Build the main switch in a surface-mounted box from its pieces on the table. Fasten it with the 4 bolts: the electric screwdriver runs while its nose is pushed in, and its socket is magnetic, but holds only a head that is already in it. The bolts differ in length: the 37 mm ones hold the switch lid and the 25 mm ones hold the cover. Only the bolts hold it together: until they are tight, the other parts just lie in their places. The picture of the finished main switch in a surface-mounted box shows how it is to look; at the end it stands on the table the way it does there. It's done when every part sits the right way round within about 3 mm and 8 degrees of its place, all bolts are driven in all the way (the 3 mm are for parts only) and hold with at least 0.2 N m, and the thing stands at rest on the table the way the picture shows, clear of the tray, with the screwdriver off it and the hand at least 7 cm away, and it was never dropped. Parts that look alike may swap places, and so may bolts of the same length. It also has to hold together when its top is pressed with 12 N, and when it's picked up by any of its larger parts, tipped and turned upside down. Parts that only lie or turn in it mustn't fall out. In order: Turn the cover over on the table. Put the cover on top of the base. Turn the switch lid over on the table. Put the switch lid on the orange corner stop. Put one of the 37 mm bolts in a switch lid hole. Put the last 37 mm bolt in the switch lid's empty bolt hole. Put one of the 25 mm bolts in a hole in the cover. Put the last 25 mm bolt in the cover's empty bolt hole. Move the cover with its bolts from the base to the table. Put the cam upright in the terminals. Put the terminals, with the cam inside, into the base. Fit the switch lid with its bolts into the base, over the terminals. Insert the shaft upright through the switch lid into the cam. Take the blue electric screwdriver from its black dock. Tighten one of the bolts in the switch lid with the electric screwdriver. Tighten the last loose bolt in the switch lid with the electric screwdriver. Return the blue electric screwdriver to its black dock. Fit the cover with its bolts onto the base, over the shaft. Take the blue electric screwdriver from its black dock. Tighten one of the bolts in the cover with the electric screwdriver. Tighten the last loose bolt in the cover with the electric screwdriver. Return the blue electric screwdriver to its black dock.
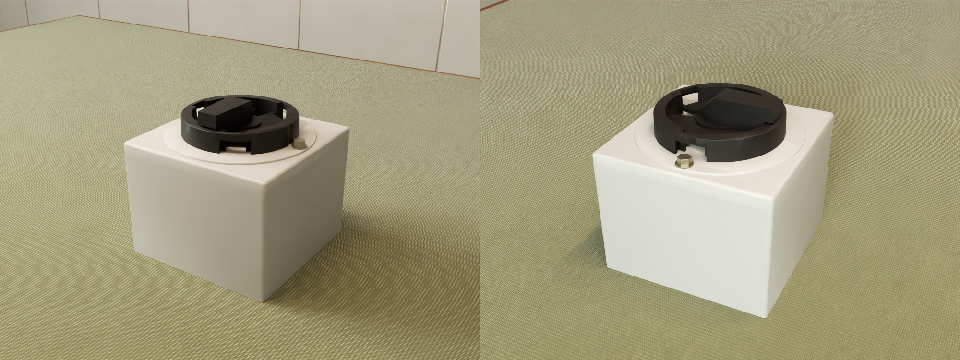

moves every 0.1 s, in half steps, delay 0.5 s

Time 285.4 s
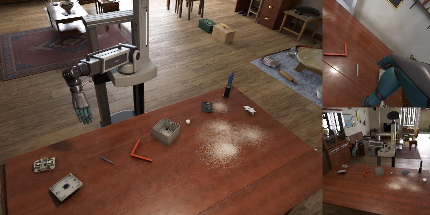C541 R407713481500600500548500412093t515490622i521603619m504605623r487605619l472601598e401670526

R501500498
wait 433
R501496498
R501486498
R501470498
R502454497e500452500
R504444498e502440501
R501438498e502432501
R501438498e500432503
R501440498e500432503
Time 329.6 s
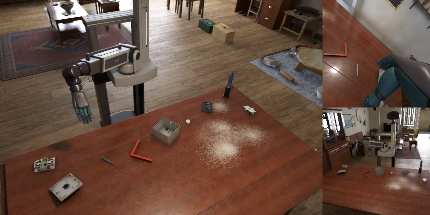C541 R407709481500600500548500412093t515490622i521603619m504605623r487605619l472601598e401667526

R501448498e500438503
R501460498e500448503
R502474497e502462501
R502488497
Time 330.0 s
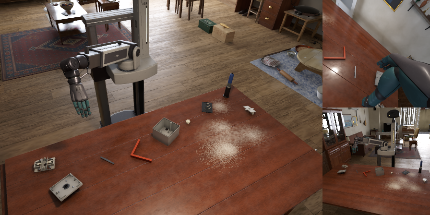C541 R407697481500600500548500412093t515490622i521603619m504605623r487605619l472601598e401655525

hold
hold
hold
hold
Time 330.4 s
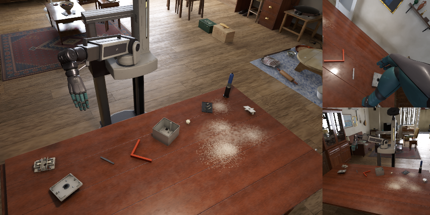C541 R407688481500600500548500412093t515490622i521603619m504605623r487605619l472602598e401645525

hold
hold
hold
hold
hold
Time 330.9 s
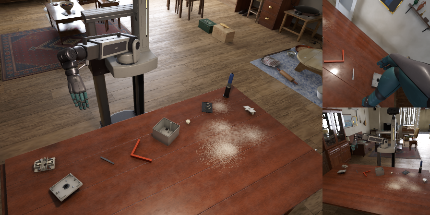C541 R407688481500600500548500412093t515490622i521603619m504605623r487605619l472602598e401645525

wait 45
B500497500
B500491500
R500502497 B500482500
B500473500
B500464500
B500457500
B500450500
B500445501
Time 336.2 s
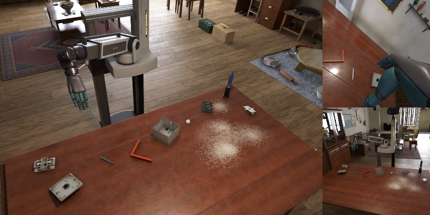C541 R405687480500600499548500412093t515490622i521603619m504605623r487605619l472602598e398645524

B501439501
B501436500
B500434500
B500432500
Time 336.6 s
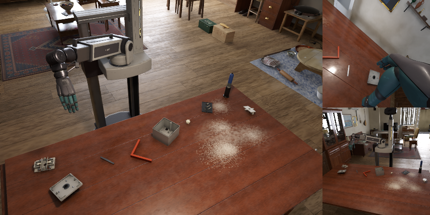C541 R389688471500600500548500412093t515490622i521603619m504605623r487605619l472602598e382645515

B500432500
B500433501
B500435501
B500439500
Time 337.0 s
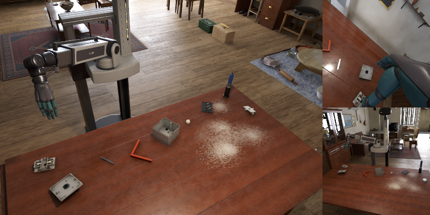C541 R369688459500600500548500412093t515490622i521603619m504605623r487605619l472602598e359645502

B500444500
B500451500
B500457500
B500463500
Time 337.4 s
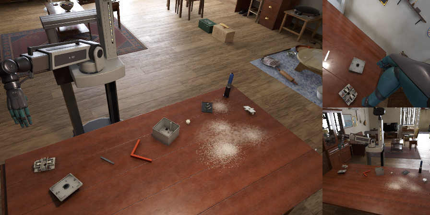C541 R344688446500600500548500412093t515490622i521603619m504605623r487605619l472602598e335645488

B501472501
B501481500
B500490500
hold
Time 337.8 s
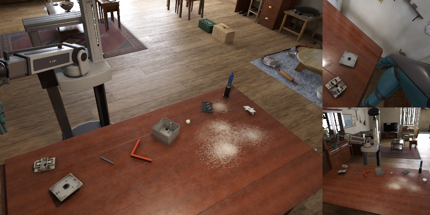C541 R325688435500600500548500412093t515490622i521603619m504605623r487605619l472602598e316645478

hold
hold
hold
hold
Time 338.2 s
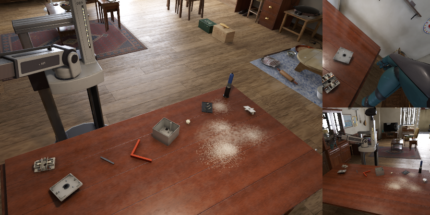C541 R315688429500600500548500412093t515490622i521603619m504605623r487605619l472602598e309645474

hold
hold
hold
hold
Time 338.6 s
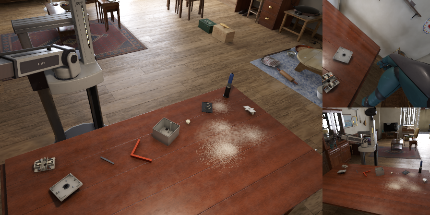C541 R315688429500600500548500413093t515490622i521603619m504605623r487605619l472602598e309645474

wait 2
Rt500499500i500502500
Rt500493499i500509496m500504498r500502499
Rt500484494i500515491m500510494r500507496l499504497
Rt500478487i500521485m500518488r500516490l499511492
Rt501480485i500518485m500523482r500522485l498517485
Rt499488489m500517486r500520484l498517483
Rt500495494i500506493m500510491r500511490l498511488
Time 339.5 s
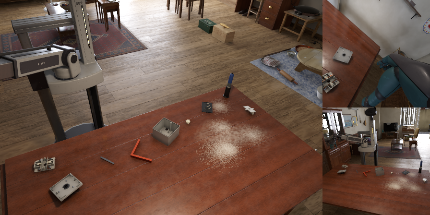C541 R315688429500600500548500413093t515488622i521606618m504606623r487606619l472602598e309645474

Rt500498497r500505495
Rr500502498l499503496
hold
hold
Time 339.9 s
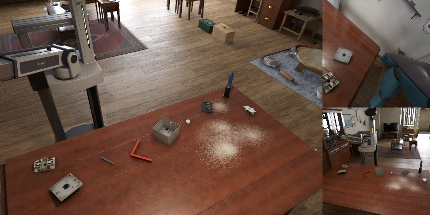C541 R315688429500600500548500413093t515465608i521628602m504629606r487627605l470618585e309645474

hold
hold
hold
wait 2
R504502498500502500500
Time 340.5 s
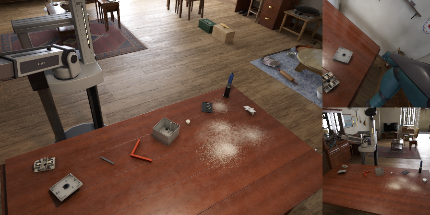C541 R315688429500600500548500413093t515463605i521631599m504632603r487633600l468624577e309645474

R511512495501506498500
R523524492501510498500
R542544486502520497500
R559560483502528494500
R570570482502532494500
R573574481502534494500
R576576481500536493500
R576576481500536493500
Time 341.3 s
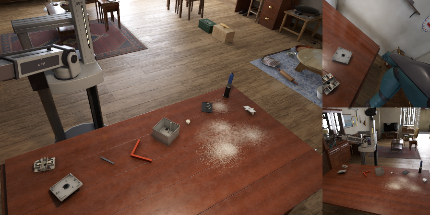C541 R318691428501600500543500410093t515463605i521631599m504632603r487633600l468624577e314649474

R573576481500536493500
R571576480499536494500
R573576481499534494500
R573576481497534493500
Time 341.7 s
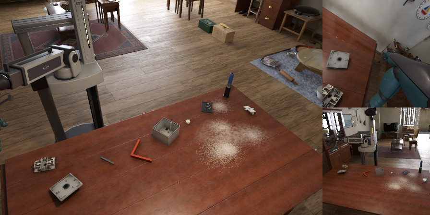C541 R335708424507600501518500402093t515463605i521631599m504632603r487633600l468624577e329662474

R573576481497536493500
R572574483497536493500
R573574484497536493500
R572574483497534493500
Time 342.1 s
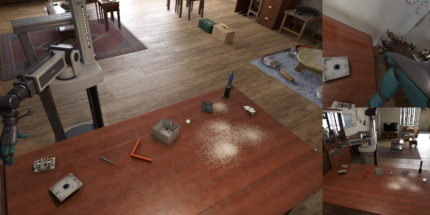C541 R348722421511599500495500400093t515463605i521631599m504632603r487633600l468624577e345675474

R573576481496534492500
R570576482496534492500
R566572484497534493500
R558562485496530495500
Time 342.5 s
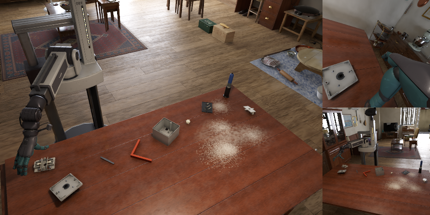C541 R364738417516599495469500405093t515463605i521631599m504632603r487633600l468624577e361688472

R543546489498522496500
R526526492500512497500
R511512495
hold
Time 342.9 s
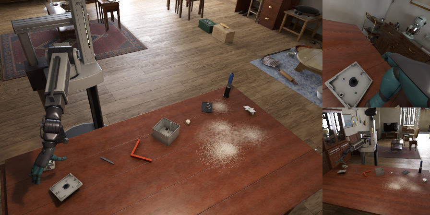C541 R380755413519597487444500417093t515463605i521631599m504632603r487633600l468624577e378702468

R500500500500500500500
hold
hold
hold
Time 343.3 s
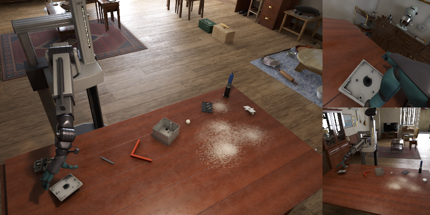C541 R387762412519597484436500423093t515463605i521631599m504632603r487633600l468624577e385708466

hold
hold
hold
hold
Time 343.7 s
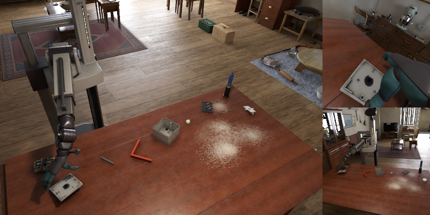C541 R387762412519597484436500423093t515463605i521631599m504632603r487633600l468624577e385708466

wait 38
R500506497
R499516494
R500528493500502500500
R501538491
R503540490
R503534492
R504526495
R504522495
